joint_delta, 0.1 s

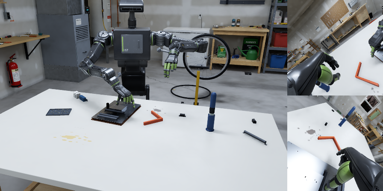R joints 58 19 -60 70 71 -61 -28, 566 -23 844, 0 0 -100, 41 91 0, 72, tips 15 -12 123, 15 106 123, 6 43 75, -10 40 66, -21 39 59. L joints 72 69 -70 122 47 -52 48, 521 237 1027, 33 -10 -94, -91 24 -34, 16, tips 15 -32 124, 24 -62 126, 7 -62 125, -10 -40 66, -21 -39 60. Torso joints 425. Base. Camera 2029 89 1476, -93 0 -36, 0 100 0

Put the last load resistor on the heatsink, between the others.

R500499500498500500500501t500500500i500501500m500500500r500500500l500500499 L500500500499501501499499t500500500i500500500m500500500r500500500l500500499 B509546486
